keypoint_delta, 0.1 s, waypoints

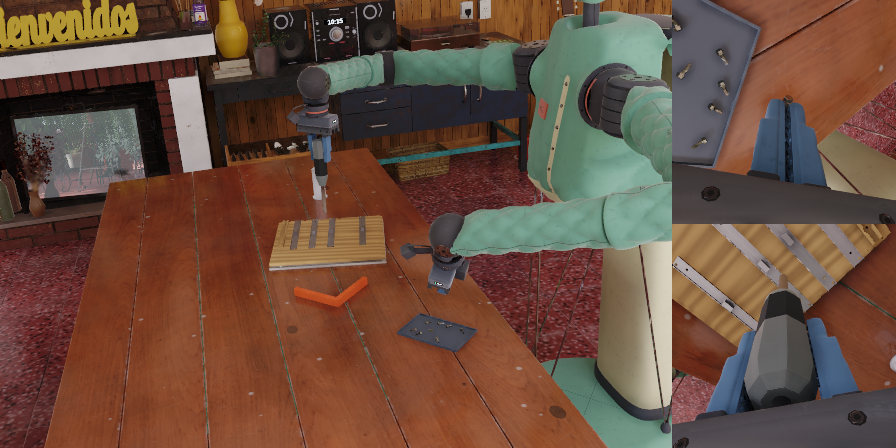R -96 660 2035, 0 100 1, -83 0 56, 34. L 172 808 1496, -2 84 54, 42 -48 77, 2. Camera 1659, -3 39 92, 100 8 0

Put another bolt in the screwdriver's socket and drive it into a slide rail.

R530486454472500519528501481 L494505513502454545495450563
